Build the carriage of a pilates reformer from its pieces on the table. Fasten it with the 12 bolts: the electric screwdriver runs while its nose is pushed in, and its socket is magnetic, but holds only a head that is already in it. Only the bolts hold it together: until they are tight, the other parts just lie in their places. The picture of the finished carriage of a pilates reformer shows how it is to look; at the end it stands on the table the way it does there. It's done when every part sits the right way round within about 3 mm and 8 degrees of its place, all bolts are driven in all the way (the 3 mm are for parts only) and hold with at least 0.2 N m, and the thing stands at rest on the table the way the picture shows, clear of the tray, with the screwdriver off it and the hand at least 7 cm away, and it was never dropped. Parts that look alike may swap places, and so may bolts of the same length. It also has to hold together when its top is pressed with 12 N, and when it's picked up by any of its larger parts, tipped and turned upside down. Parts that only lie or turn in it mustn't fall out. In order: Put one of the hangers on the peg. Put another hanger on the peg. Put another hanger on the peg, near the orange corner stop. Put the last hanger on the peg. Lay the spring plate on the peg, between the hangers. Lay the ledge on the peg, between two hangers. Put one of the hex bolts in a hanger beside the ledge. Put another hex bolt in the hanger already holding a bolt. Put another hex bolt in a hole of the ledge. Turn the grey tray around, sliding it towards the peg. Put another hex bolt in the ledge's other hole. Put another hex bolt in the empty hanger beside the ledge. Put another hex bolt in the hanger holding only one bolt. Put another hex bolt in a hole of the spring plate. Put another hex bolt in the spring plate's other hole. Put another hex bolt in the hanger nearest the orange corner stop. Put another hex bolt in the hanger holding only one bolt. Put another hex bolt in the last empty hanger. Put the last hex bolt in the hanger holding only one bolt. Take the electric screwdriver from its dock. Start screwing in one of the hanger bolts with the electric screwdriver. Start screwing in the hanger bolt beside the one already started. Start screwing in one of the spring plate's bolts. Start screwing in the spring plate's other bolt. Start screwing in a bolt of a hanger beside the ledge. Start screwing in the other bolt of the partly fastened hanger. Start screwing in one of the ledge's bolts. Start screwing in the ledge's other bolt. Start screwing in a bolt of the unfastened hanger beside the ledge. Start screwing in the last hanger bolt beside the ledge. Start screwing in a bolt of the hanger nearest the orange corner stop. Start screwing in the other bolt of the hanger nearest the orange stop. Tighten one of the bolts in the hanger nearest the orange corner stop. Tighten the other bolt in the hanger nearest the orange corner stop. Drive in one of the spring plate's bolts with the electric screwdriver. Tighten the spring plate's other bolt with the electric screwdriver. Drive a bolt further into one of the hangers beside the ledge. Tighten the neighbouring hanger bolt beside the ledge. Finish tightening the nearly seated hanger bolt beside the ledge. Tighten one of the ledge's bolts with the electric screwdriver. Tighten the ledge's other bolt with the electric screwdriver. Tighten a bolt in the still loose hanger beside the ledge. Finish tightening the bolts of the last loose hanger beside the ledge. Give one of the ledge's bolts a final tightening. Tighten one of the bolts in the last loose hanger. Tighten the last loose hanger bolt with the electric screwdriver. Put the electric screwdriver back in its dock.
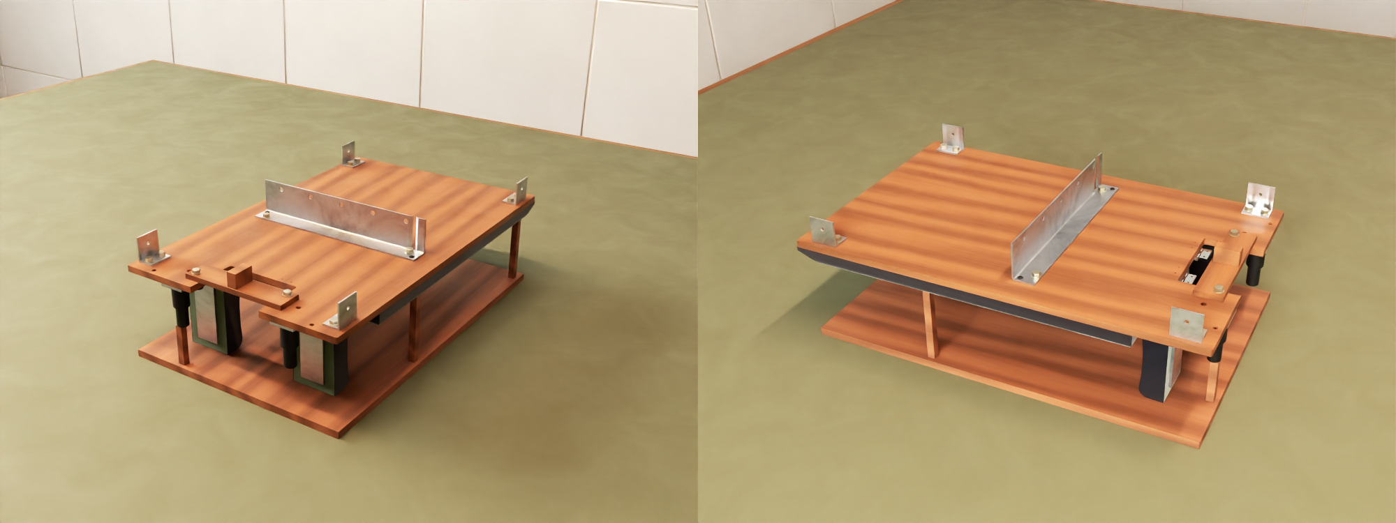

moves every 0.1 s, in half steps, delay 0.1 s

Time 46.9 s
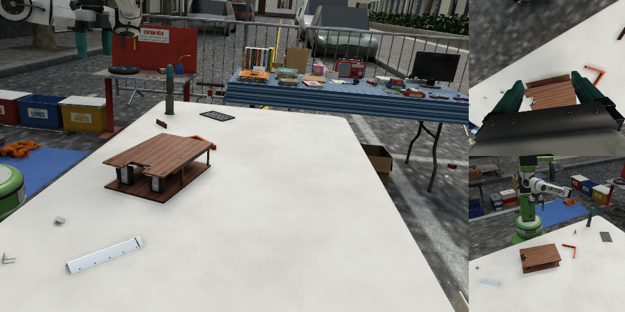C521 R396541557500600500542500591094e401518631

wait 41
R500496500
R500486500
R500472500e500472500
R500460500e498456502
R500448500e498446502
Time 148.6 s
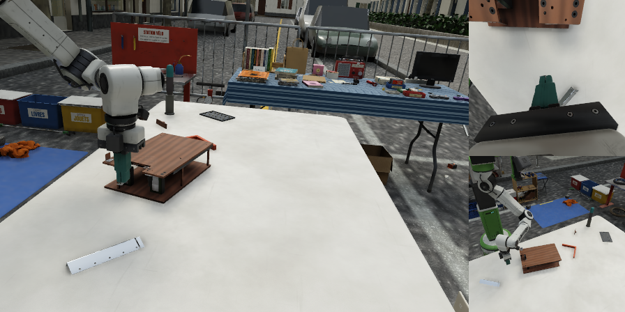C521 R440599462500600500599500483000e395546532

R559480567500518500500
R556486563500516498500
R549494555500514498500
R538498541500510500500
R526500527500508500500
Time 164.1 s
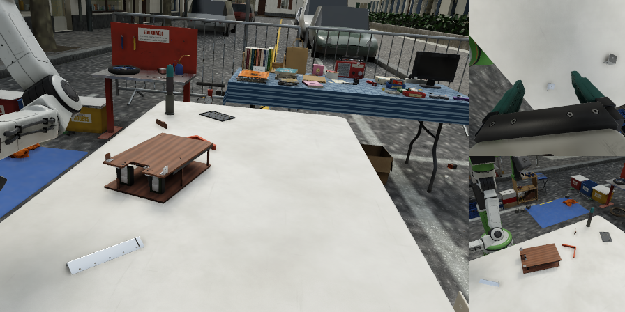C521 R391608379500600501591500458094e402553460

R481504466
R491502484498502500500
hold
R502500500498500500500
hold
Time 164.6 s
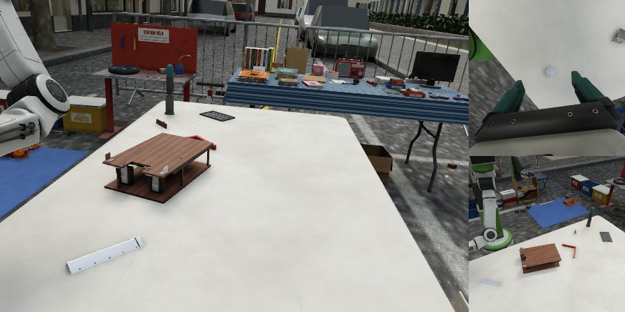C521 R386610370500600500591500458094e400552452

hold
hold
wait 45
R500500500500504500462
R502502498500512500500e509492495
R503506494500522500500
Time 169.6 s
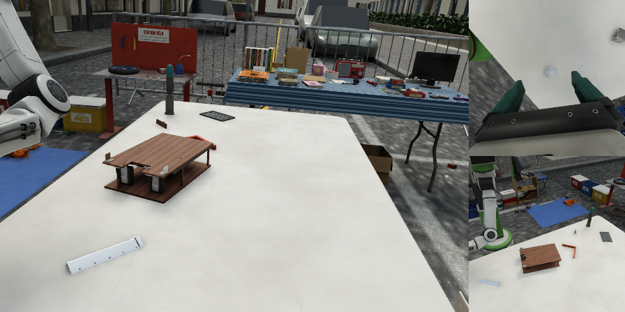C521 R386610370500600500590500456094e400552453

R505508493500530500500
R505508493500532500500
R505506493500528500500
R503504496500518500500
R500502498500508500500
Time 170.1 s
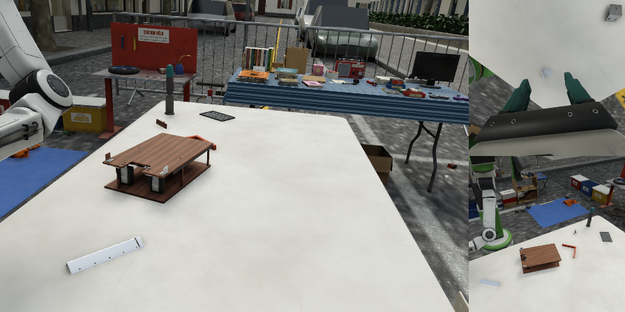C521 R387612369500600500576500435064e402549450

R500500500
hold
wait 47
R500502500500500500474
R503506496
R505512495500498500500
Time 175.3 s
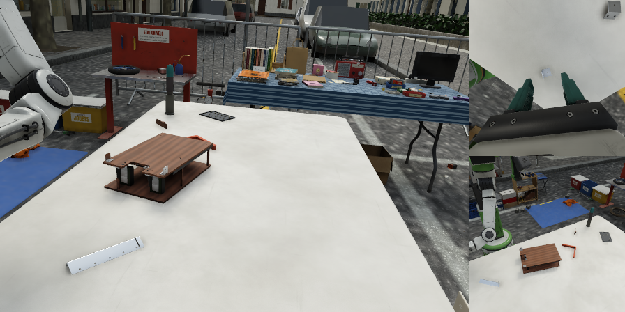C521 R387612369500600500574500433056e403549450

R507516493500496500500
R507520493500496500500
R507520495
R505518497500498500500
R502512498
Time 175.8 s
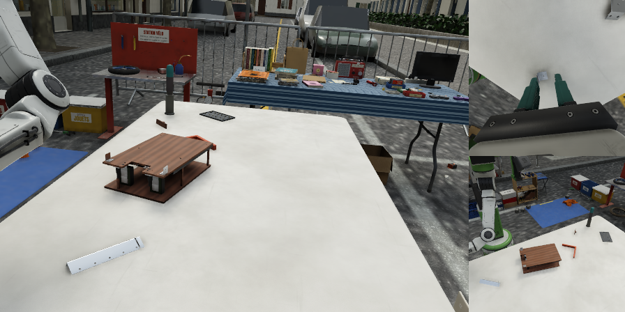C521 R389617367500600500576500435030e401549449

R500506500
hold
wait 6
R500500500
R500502500
R500504500
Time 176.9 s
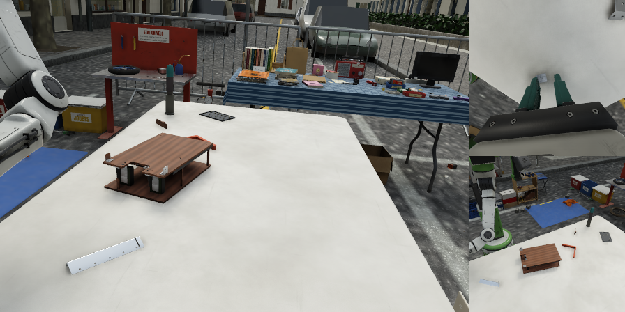C521 R389619367500600500576500435030e401549448

R500504500
R500504500
R500506500
R500506500
R500500500
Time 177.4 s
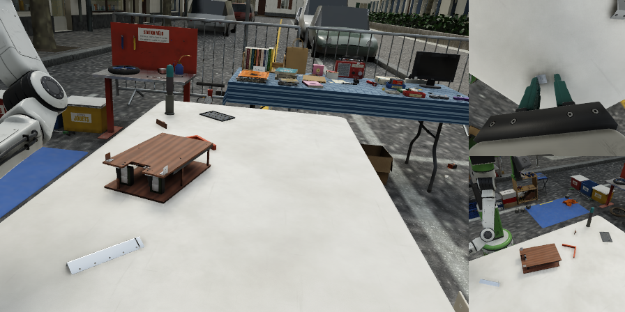C521 R389620367500600500576500435030e400549448

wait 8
R500502500
R500506500498500500500
R500508500
hold
R498508502
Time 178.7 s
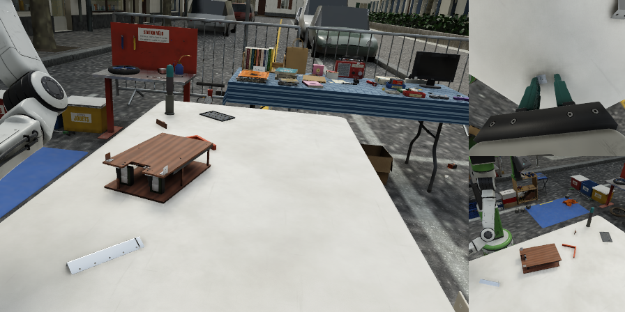C521 R390620367500600500576500435030e400550449

R495508503
R495508503
R495508503
R493508505
R493508505
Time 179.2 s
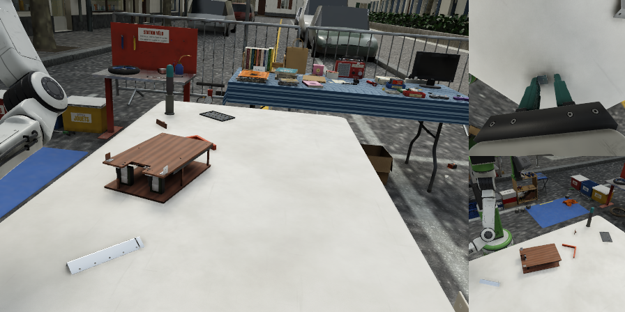C521 R389620367500600500576500435030e400550449

R495506503
R498506502
R495504503
R495502503
R495504503
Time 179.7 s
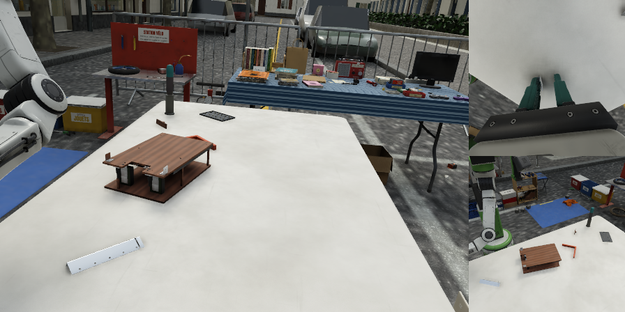C521 R387622368500600500576500435030e399551450

R498506502
R500506502
R500504502
hold
hold
